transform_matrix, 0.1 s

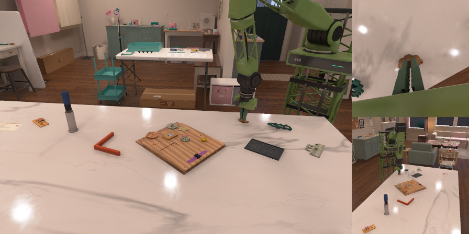R 578 -143 2, 0 1 -100, 17 -98 0, 7. Base. Camera 1615 403 593, -62 -64 -45, -72 69 0
matrix: 0.985 0.173 0.003 0.578 0.173 -0.985 0.005 -0.143 0.004 -0.005 -1.000 0.002; gripper: 0.007
base: 0.000 0.000 0.000

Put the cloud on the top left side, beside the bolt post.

matrix: 0.985 0.173 0.004 0.578 0.173 -0.985 0.005 -0.143 0.005 -0.004 -1.000 0.005; gripper: 0.000
